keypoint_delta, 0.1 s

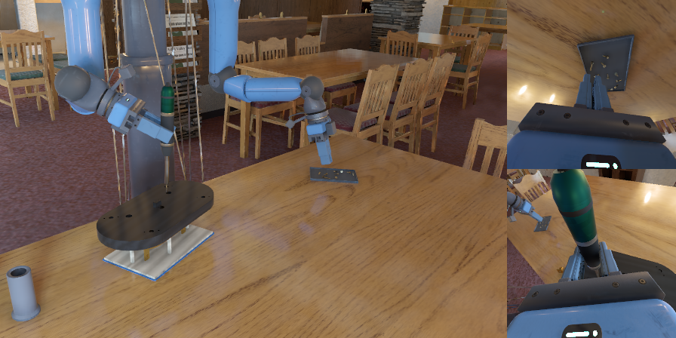R -182 324 981, 88 47 1, 1 0 -100, 30. L 243 510 1326, 27 95 -15, 44 2 90, 7. Base. Camera 573, 1 38 92, 100 -3 0

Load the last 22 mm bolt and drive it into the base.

R500499500500500471499500530 L499501500504499504500499496 B500500500
